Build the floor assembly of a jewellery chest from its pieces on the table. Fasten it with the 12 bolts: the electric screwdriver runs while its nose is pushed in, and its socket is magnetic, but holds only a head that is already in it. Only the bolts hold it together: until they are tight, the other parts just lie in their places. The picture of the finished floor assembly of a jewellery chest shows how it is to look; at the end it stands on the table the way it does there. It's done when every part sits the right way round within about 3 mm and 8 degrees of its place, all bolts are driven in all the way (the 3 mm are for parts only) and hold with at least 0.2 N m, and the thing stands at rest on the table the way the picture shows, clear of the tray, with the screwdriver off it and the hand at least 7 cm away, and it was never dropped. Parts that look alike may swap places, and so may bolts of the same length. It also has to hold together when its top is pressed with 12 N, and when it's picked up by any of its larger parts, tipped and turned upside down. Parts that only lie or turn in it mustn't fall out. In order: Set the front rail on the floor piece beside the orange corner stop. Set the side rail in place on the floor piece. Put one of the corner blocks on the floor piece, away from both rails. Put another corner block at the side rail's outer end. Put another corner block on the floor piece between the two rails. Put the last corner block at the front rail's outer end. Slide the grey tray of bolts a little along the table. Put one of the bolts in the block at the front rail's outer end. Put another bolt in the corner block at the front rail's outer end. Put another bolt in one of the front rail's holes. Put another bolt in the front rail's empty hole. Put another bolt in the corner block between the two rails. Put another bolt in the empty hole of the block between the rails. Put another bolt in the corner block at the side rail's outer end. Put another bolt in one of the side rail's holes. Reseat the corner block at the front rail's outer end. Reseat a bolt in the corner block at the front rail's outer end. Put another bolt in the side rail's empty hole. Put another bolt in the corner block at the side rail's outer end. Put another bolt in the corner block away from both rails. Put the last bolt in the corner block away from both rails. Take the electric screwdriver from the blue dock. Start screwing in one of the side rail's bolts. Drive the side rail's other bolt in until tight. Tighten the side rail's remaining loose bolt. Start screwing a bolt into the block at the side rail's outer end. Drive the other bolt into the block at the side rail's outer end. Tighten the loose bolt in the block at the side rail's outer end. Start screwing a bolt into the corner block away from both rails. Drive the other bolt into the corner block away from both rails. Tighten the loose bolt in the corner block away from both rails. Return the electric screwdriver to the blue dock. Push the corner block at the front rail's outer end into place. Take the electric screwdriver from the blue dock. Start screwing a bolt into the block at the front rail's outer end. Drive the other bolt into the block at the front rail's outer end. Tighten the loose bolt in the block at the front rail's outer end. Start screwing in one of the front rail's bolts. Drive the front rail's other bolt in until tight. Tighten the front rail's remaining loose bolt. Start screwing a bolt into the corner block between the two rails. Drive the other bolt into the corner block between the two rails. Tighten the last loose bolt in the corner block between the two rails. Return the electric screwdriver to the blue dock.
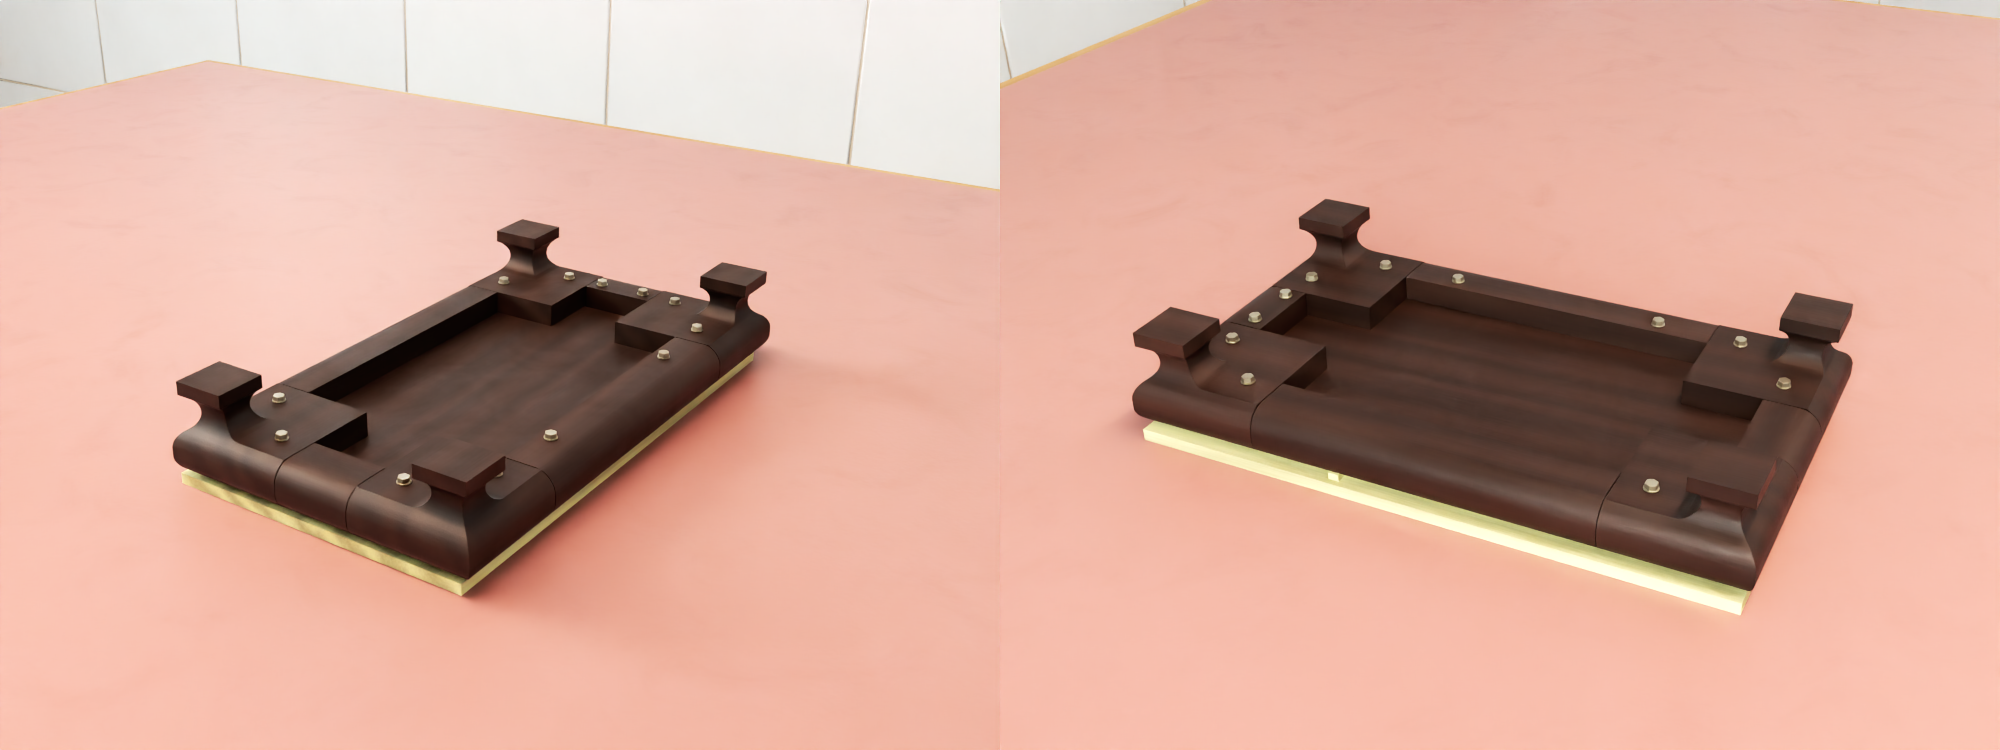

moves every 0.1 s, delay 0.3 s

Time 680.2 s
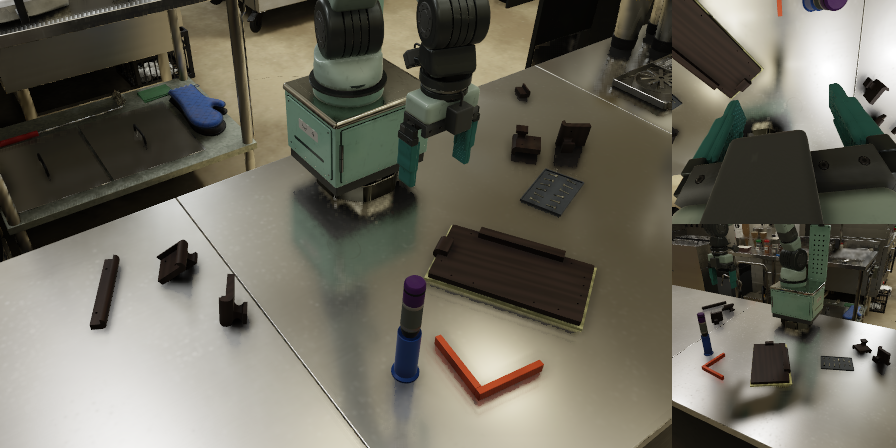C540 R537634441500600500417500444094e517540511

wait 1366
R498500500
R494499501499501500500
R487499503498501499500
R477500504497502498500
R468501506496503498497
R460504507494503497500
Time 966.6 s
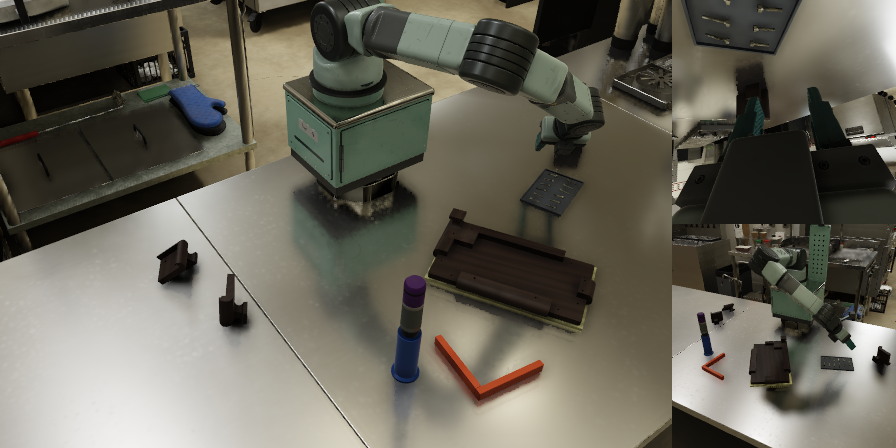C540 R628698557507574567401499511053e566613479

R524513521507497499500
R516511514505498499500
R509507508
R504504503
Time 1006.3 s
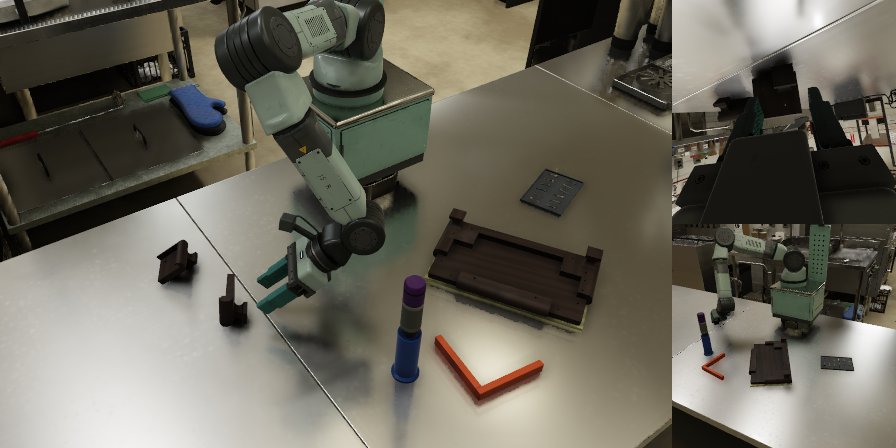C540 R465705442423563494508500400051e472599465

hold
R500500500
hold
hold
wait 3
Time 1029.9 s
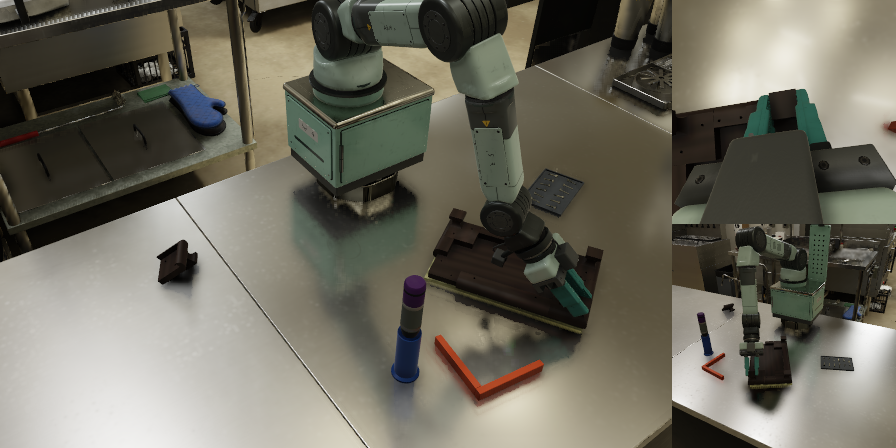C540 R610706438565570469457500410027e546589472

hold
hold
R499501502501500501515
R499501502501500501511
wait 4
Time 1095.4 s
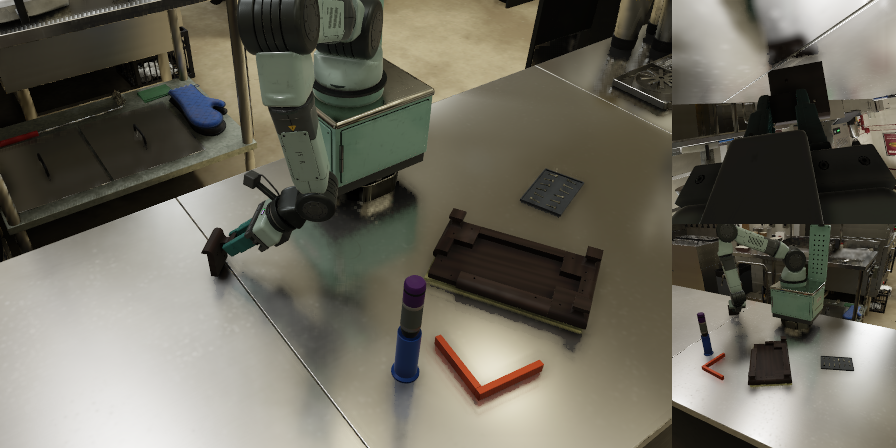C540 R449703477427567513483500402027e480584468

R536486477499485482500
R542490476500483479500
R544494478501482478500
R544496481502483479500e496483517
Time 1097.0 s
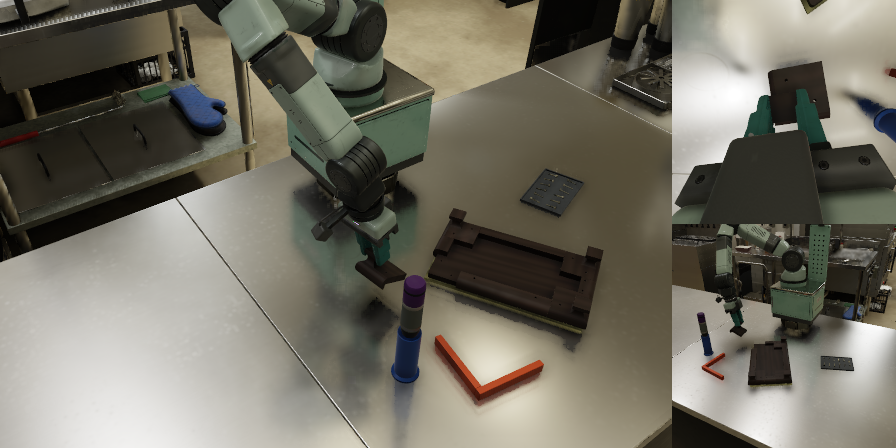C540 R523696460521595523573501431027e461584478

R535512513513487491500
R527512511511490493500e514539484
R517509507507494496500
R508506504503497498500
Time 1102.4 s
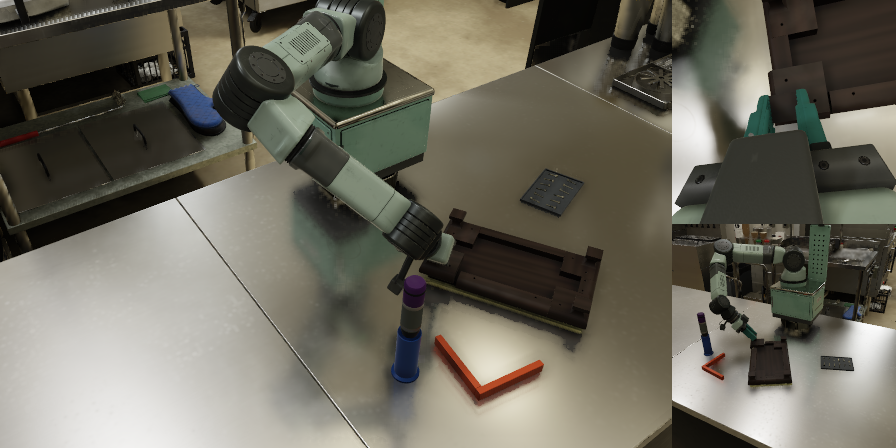C540 R547703468528577558590499457027e469614464

R502503500
R503502500
R503501501
hold
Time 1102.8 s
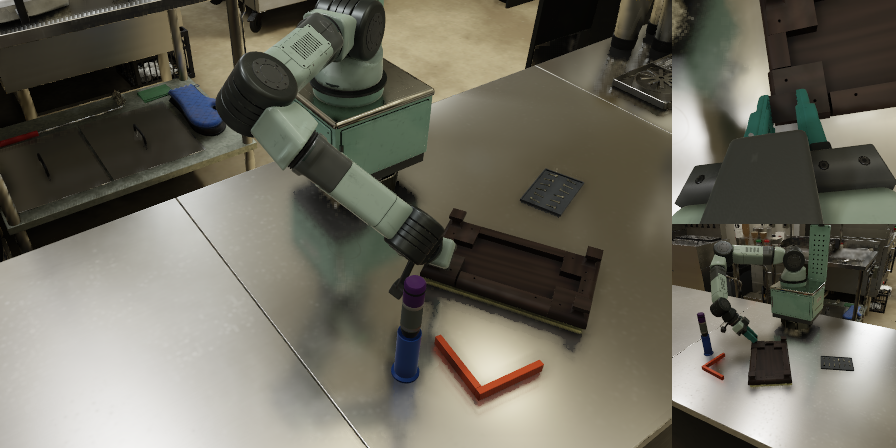C540 R547706468528577558590499457027e470615463

R502501501
hold
hold
hold
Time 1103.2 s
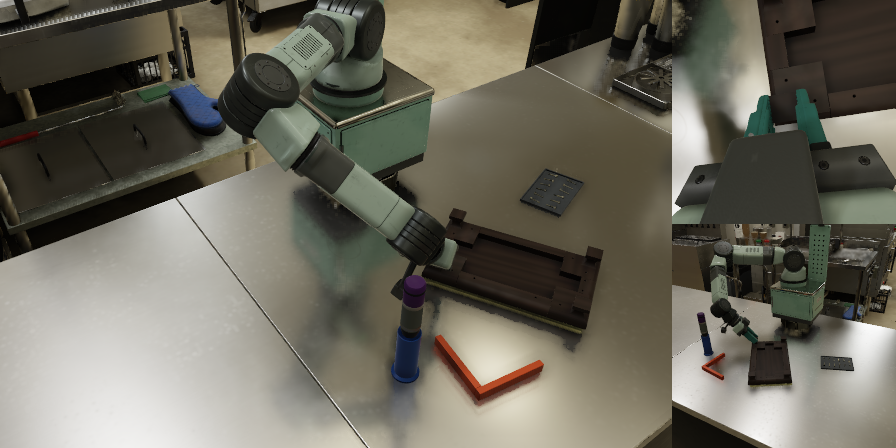C540 R548706468528577558590500457027e471615463

hold
hold
hold
hold
R502501501500500500515
R502501501500500500511
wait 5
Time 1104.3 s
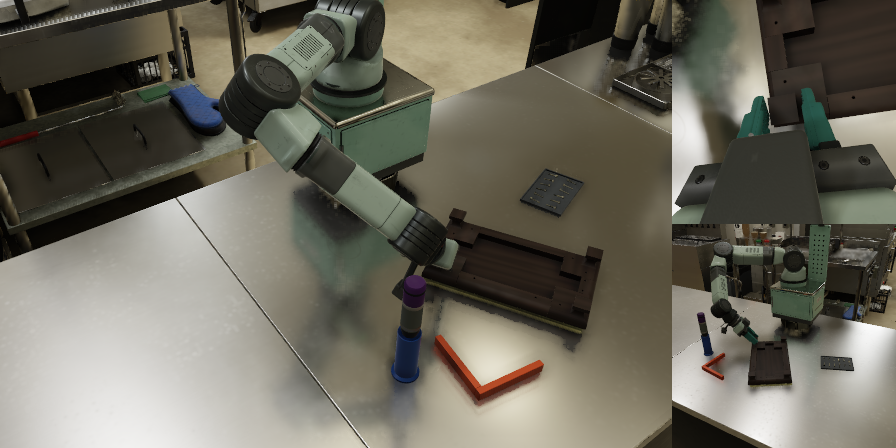C540 R549706469528577558590500457038e471616463

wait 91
R500498499
R499495499
R499489497
R499484495
R504481494498503501500
R512480495497508501503
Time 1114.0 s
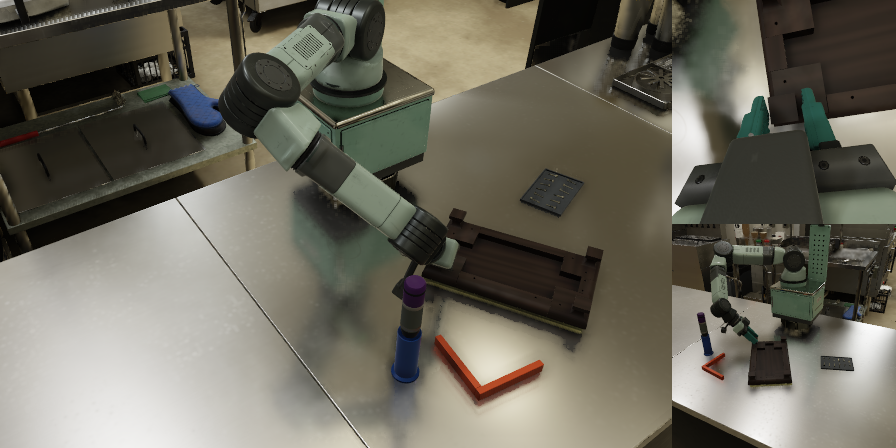C540 R548704468528577558590500457038e471614463

R524483498496513502500
R536488501494519504508
R543493505493522506500
R546497508493524507505
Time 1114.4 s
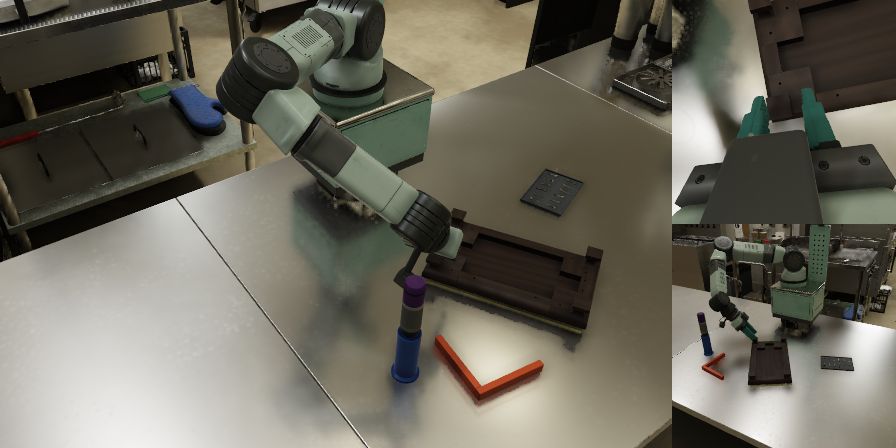C540 R554696466533580551585499447039e472606464

R548500511494524507500
R547502514495523507505
R545503516495523507500
R542503518496522508504
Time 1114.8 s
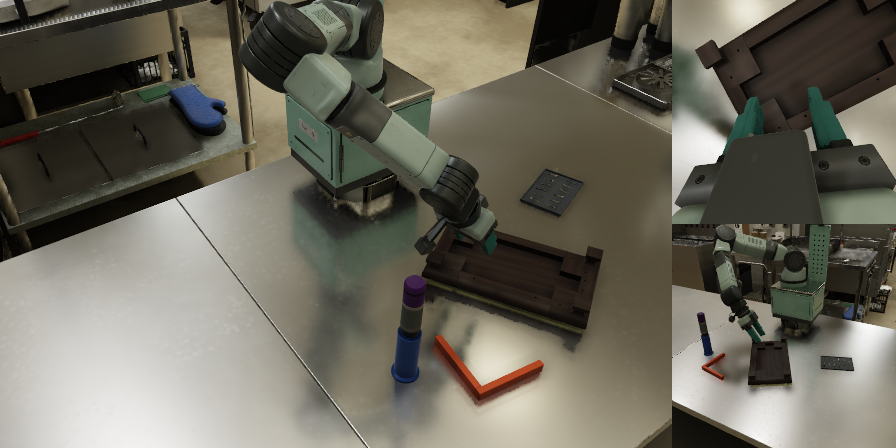C540 R571694469538587533565500424051e491589463

R542503521497522508500
R542503522497521508505
R540503523498520508500
R540504526498520508503
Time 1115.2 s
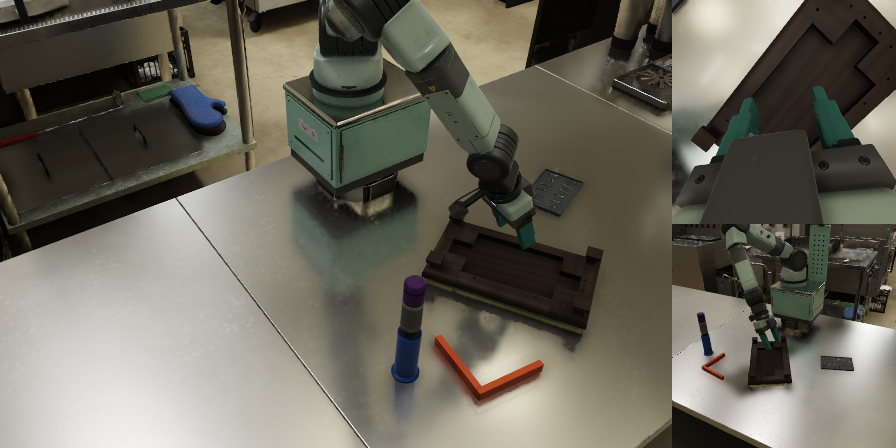C540 R593696478535593512532500405060e529573474

R539505529499520508500
R538505531500520508500
R534507533501520508500
R533508535501519508500
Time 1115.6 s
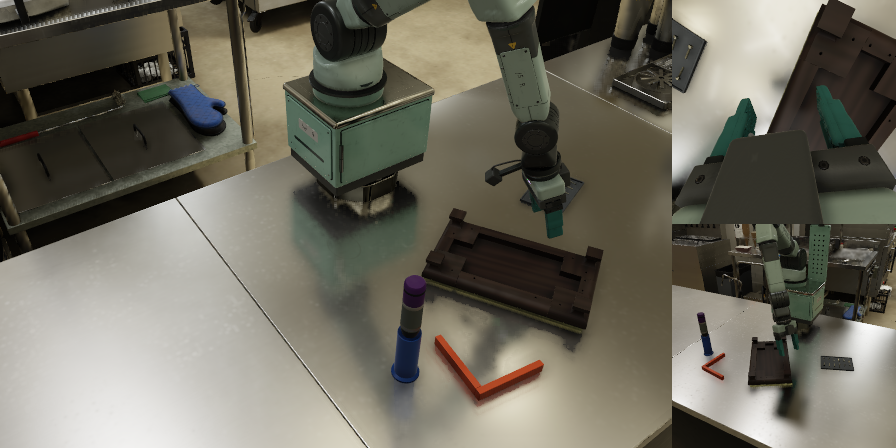C540 R608697488527596501505500400068e559568497

R532509536501519507500
R531510536502518507504
R530512537503518507500
R527514535503517506500
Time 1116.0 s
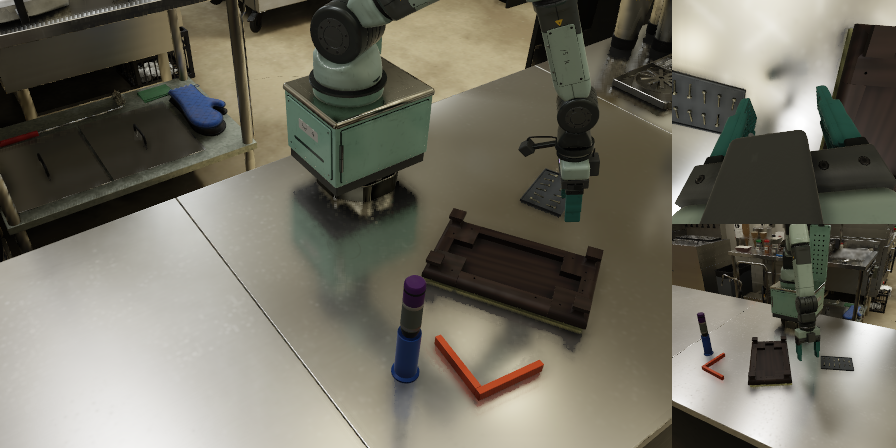C540 R623700503515599496475500403068e577573518

R523516533503515505500
R517516526502512504497
R511514518501508502500
R506510510501504501500
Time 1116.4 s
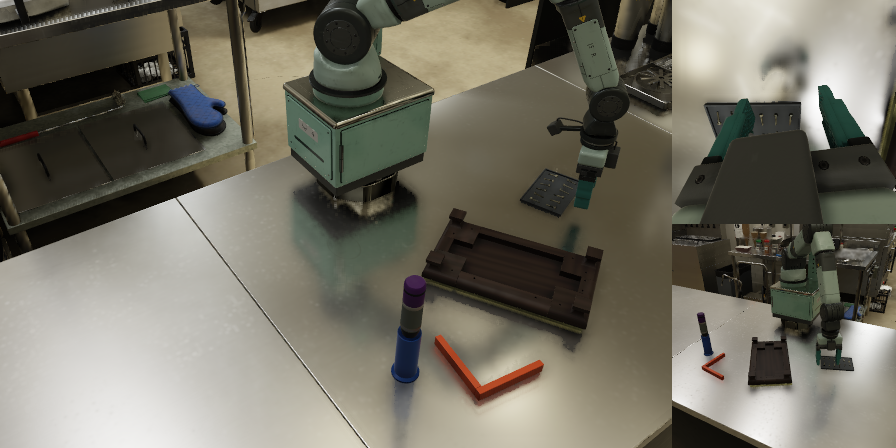C540 R637707520503600498448500415072e587583531

R502506505
hold
R500500500
hold
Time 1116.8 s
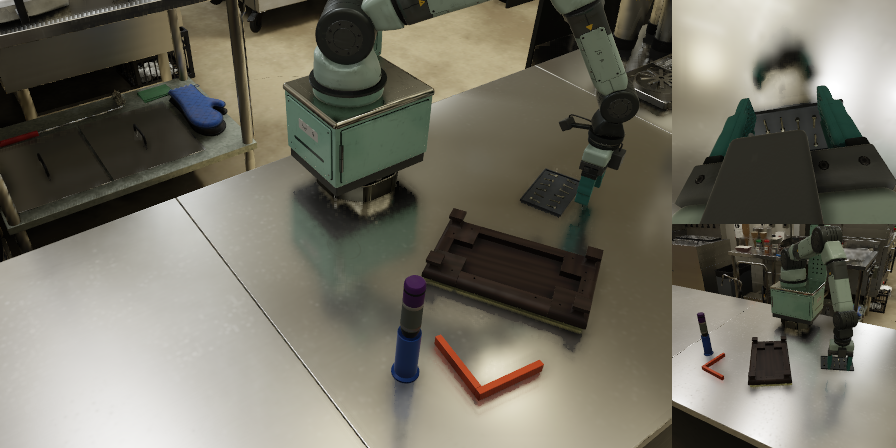C540 R640711526500600500441500419069e590588535

hold
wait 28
R499502500
R499504500
R498508501
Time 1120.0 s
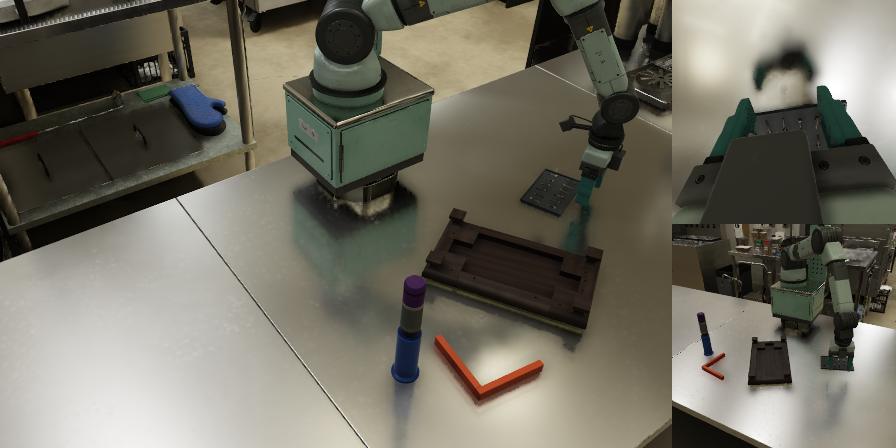C540 R640711526501600500441500419069e590588534

R498511501
R496511502
R496510502500501500500
R496507503
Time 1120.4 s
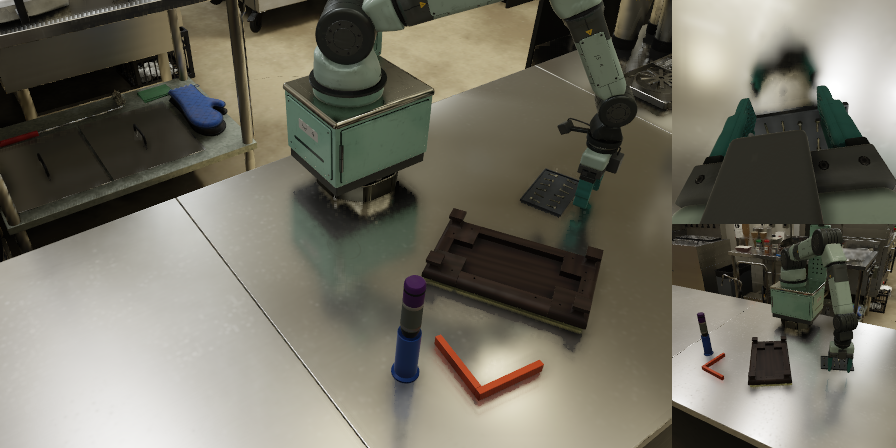C540 R639715526501600500441500419069e591590534

R495504504
R493501506
R490501508
R484501512
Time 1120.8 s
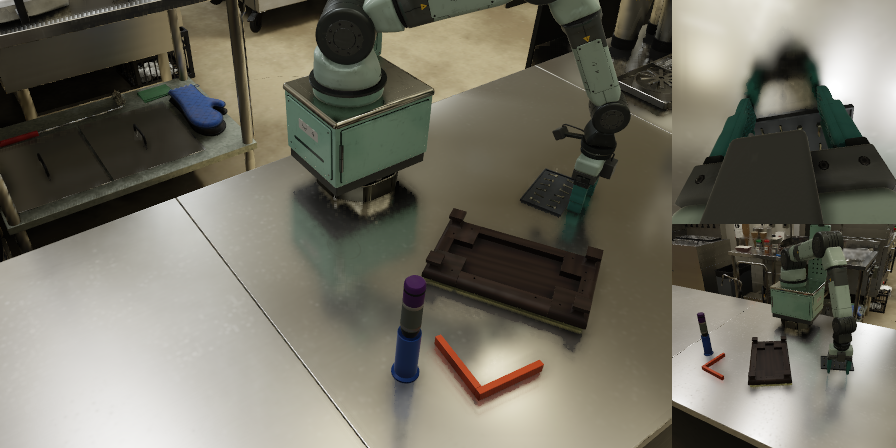C540 R637718527501600500441500419069e591592535

R480501515
R478502517
R479502517
R479502517
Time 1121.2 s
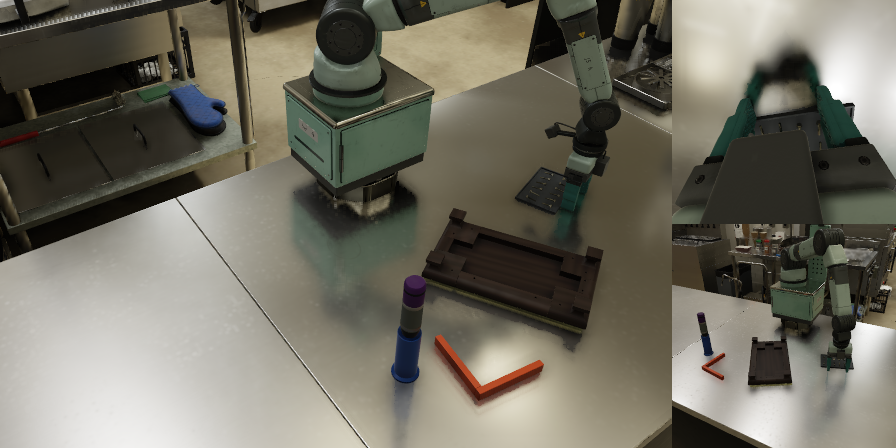C540 R633718530502600499440500420069e591589537

R479501516
R483501513
R487501510
hold
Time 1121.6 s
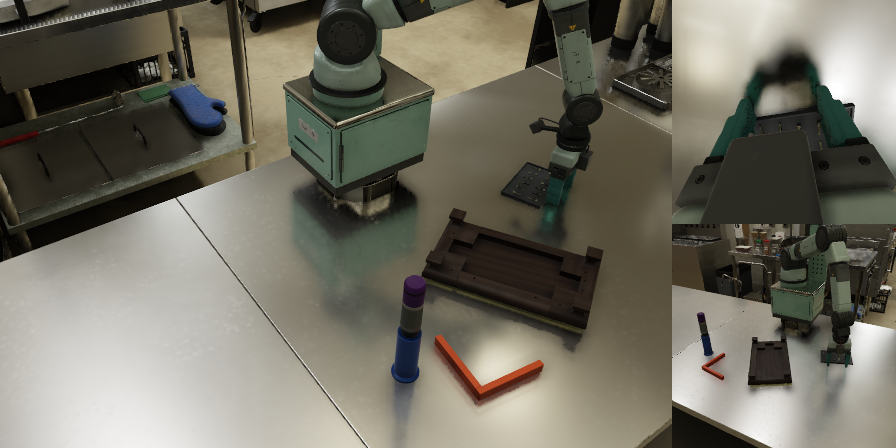C540 R625718536502600499441500420069e589585541

hold
hold
R496502503
hold
